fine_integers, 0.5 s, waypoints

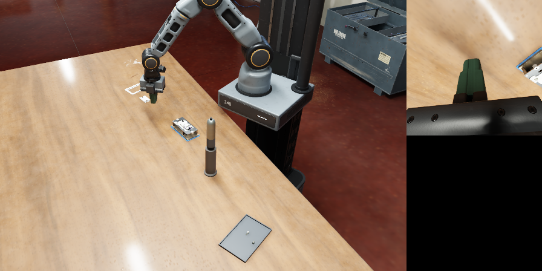R 371 -301 86, 0 -2 -100, -52 86 -2, 0. Base. Camera 1279 721 934, -61 -50 -61, -63 77 0
37145,-30094,8590,8379,-30180,360,0,0,0,0

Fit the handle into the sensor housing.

35624,-34481,10063,5158,-30930,231,4000,-1,0,-4
